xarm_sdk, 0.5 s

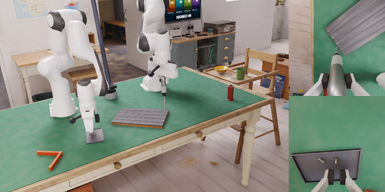R 448 -319 37, -1 1 -100, -93 38 1, 12. L 538 112 251, 1 1 -100, -98 -18 -1, 30. Camera 1823 -744 797, -81 45 -38, 51 86 -5
right.set_servo_cartesian([447.8, -318.9, 36.8, 179.3, 0.2, -112.0])
right.set_gripper_position(123)
left.set_servo_cartesian([538.3, 111.9, 251.4, -179.6, 0.3, -79.8])
left.set_gripper_position(319)

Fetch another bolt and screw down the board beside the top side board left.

right.set_servo_cartesian([448.8, -321.9, 25.0, 180.0, 0.0, -111.2])
left.set_servo_cartesian([538.3, 111.7, 252.2, -179.6, 0.3, -79.8])
left.set_gripper_position(2)
